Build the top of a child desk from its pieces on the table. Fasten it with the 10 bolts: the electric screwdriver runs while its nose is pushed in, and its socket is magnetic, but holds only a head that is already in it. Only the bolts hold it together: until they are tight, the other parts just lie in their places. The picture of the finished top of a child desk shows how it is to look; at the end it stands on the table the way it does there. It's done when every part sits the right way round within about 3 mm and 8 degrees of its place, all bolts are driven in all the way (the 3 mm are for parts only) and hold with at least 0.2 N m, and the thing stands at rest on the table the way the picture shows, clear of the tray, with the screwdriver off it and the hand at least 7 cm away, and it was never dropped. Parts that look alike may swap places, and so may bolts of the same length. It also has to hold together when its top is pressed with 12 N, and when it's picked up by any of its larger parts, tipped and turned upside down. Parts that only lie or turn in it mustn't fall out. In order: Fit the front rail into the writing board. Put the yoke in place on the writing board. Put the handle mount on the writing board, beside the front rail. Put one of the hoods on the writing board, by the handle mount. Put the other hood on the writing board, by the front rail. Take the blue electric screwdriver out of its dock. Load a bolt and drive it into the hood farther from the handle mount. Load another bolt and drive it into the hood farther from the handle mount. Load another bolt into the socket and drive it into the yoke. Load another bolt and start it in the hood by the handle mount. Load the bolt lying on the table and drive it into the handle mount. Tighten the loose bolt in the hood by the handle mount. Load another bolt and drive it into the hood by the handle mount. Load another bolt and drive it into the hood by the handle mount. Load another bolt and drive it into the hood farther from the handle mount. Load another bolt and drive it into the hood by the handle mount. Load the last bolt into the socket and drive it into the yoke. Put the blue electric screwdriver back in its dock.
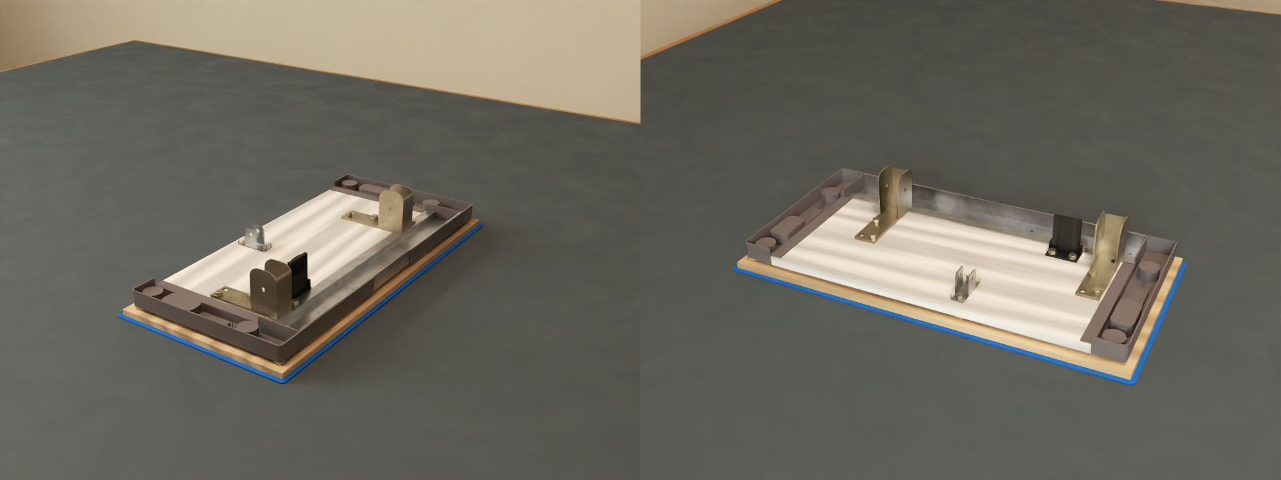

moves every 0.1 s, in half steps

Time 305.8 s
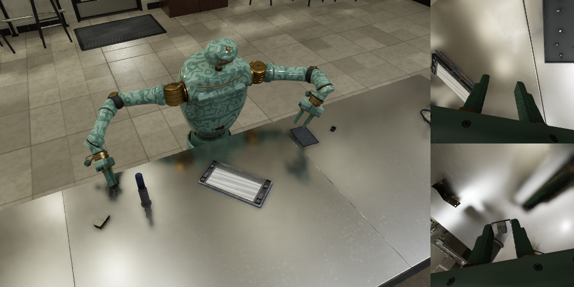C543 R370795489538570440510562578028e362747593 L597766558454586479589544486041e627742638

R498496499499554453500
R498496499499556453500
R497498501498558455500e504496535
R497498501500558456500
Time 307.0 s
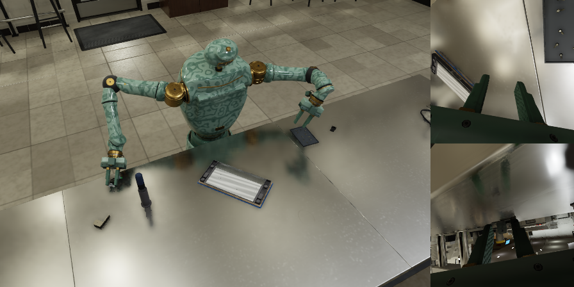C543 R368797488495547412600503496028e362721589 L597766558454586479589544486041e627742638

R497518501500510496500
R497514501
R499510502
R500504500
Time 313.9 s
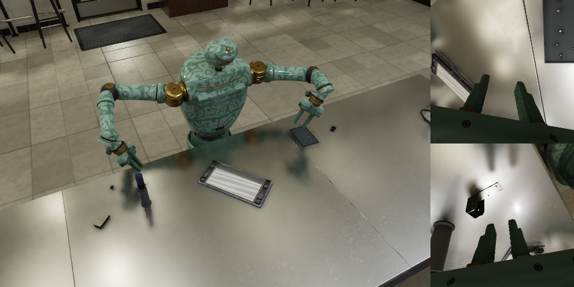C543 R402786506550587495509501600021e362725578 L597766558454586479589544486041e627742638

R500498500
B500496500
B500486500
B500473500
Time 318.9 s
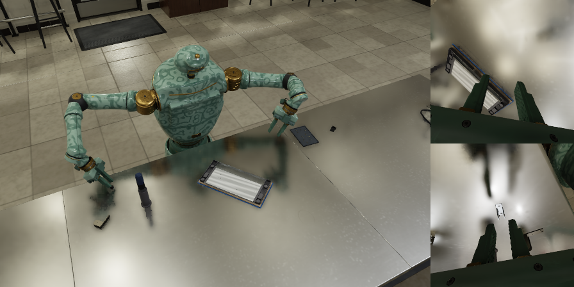C543 R368795489550587495509501600021e328726560 L562766543454586479589544486041e593742622

R502530501
R502530501
R502522501
R501512503
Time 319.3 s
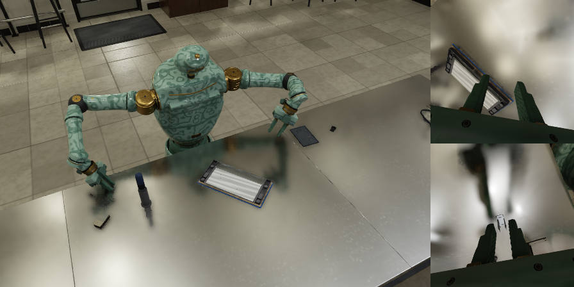C543 R368801489550586496508501600021e328727558 L562766543454586479589544486041e593742622

R499504502
hold
hold
R500500500500500500488
hold
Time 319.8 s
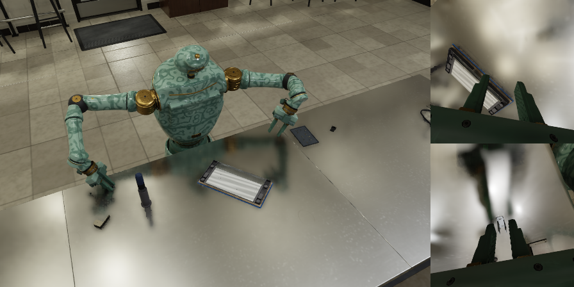C543 R368801489550587495508501600009e328727558 L562766543454586479589544486041e593742622

hold
hold
R499498502500500500497
R499498502500500500506
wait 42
R500498500
R500494500
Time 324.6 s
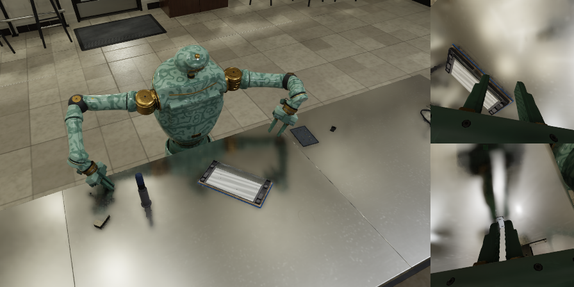C543 R368801490550587495508501600009e328727558 L562766543454586479589544486041e593742622

R500488500
R501474503
R501458503e498498514
R500444500496500500500
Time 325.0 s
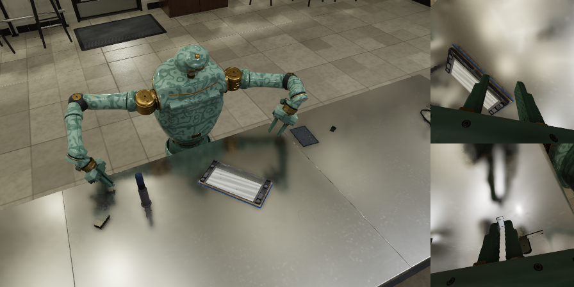C543 R368794490550587495508501600009e328727560 L562766543454586479589544486041e593742622

R501432498492500499500
R502420496481500498500
R502414495470496498500e497494549
R516420494461488500500
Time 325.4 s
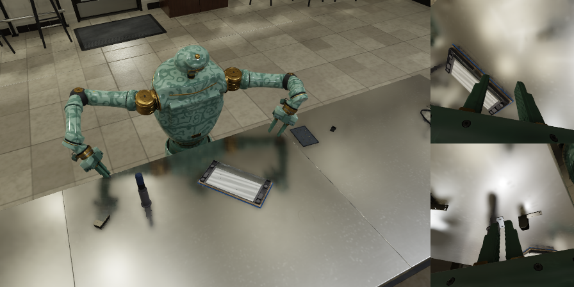C543 R369777488551584481506519598009e328724568 L562766543454586479589544486041e593742622

R534436493454478504500
R556454493453464512500
R573472494454454519500e496526494
R585486492456446524500
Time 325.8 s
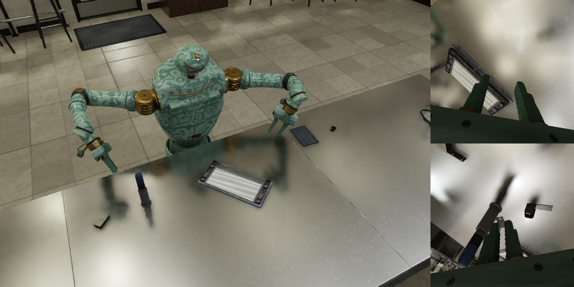C543 R382768487550580467475550583009e327728572 L562766543454586479589544486041e593742622

R589494492456442528500
R589496492457440531500
R589494492457440531500
R590494490460440535500
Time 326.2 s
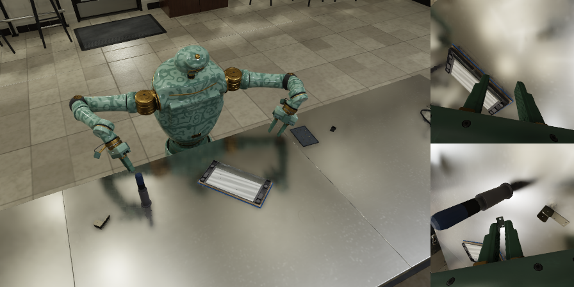C543 R401767484546581463431559543009e328731560 L562766543454586479589544486041e593742622

R590494490462442535500
R591494493462442535500
R589494497464442536500
R589494497465442539500
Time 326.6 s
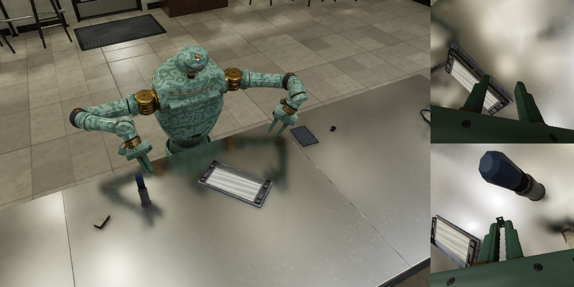C543 R422766482540582459409540491009e334734539 L562766543454586479589544486041e593742622

R589494497467442540500e565516391
R589494497468442541500
R588494496469442543500
R588496494471442544500e598500410
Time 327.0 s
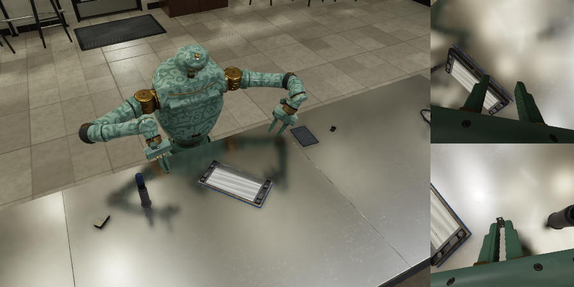C543 R441765481532584456417503445009e351737515 L562766543454586479589544486041e593742622

R587494493472440542500
R588492496474440543500
R589494497475440546500
R588494496477440547500
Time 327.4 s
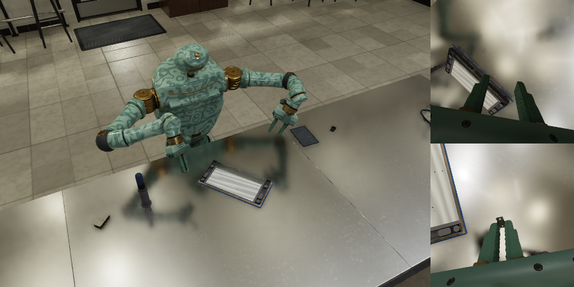C543 R461764479524585453455467417009e375735500 L562767542454586479589544486041e593741623

R585494497479440547500
R585494497480440548500
R586494495482440549500
R586494495484440550500
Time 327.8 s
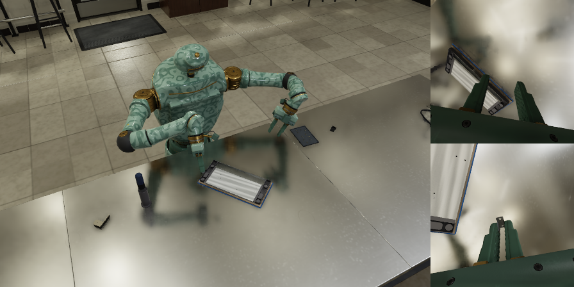C543 R480762478514586450512449415009e399731495 L562766543454586479589544486041e593741623

R583494496484438550500
R583492496487438549500
R583494496490440550500
R577504495495446550500e602508522
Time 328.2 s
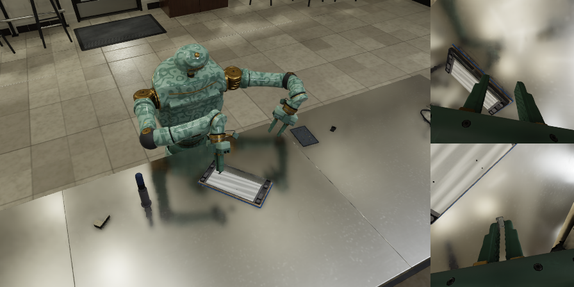C543 R499761477503585447566458438009e423730497 L562766543454586479589544486041e593741623

R563518498500454548500
R540542498507466547500
R520560500511478543500
R504578502515490535500
